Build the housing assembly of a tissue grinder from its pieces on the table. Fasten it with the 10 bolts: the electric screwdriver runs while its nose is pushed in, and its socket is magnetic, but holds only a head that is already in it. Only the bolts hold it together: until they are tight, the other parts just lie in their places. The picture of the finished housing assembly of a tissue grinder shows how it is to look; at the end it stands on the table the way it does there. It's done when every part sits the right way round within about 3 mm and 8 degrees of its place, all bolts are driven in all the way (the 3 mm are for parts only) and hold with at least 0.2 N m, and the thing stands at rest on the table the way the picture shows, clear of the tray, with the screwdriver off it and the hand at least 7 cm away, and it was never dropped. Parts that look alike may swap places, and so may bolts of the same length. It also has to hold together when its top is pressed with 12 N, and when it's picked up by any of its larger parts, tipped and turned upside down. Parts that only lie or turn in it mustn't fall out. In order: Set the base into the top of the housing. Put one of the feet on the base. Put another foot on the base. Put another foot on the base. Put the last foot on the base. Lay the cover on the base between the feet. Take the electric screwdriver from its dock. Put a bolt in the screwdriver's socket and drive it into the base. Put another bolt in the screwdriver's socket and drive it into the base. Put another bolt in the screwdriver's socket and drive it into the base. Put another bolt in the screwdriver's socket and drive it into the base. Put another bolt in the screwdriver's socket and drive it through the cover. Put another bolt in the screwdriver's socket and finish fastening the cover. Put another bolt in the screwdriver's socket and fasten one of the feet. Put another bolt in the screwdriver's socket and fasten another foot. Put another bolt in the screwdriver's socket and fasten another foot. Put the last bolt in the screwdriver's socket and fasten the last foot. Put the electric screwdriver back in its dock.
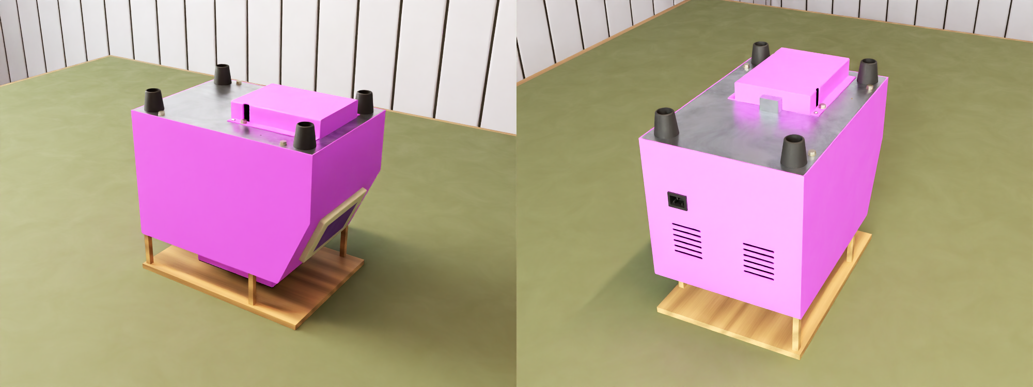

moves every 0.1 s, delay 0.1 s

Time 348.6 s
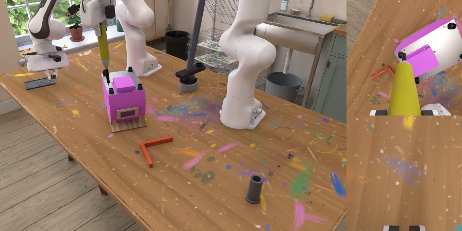C532 R351657588524588459437482425009e416526634 L437577511501600500521500598034e555516528

R467519540515493513500
R467519541515493513500
R467520541515493512500
R468520537515493511500
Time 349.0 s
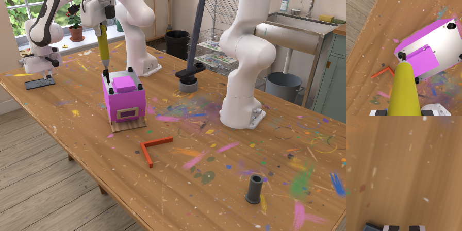C532 R337665606511598481448489415009e412531630 L437577511501600500521500598034e555516528

R472518531513494509500 L500499500500501500500
R478514525510496507500
R487508516507498505500
R494504507
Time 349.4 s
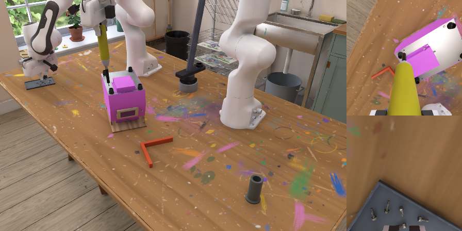C532 R326671619501600498455499411009e406537624 L437577511501600500522500597034e555516528

R498501500
hold
hold
hold
hold
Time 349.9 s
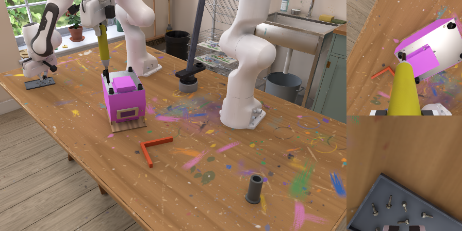C532 R326672620500600500455500411009e406538623 L437577511501600500522500597034e555516528

hold
hold
hold
hold
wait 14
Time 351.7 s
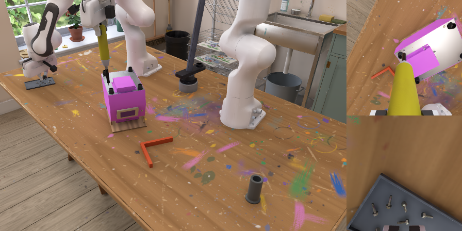C532 R326672620500600500455500411009e406538623 L437577511501600500522500597034e555516528

hold
hold
hold
hold
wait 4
